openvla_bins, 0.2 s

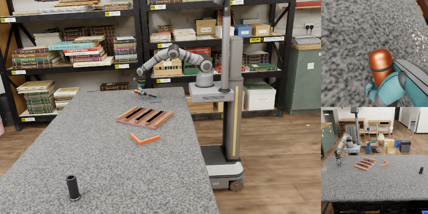R -151 -79 2211, 28 94 -17, -41 28 87, 0, tips 12 28 101, 17 34 102, 4 36 101. Base. Camera 743, -6 -93 -36

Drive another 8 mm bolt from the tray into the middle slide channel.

130 128 128 128 128 128 0 128 128 128 128 128 128 128 128 128 128 128 128
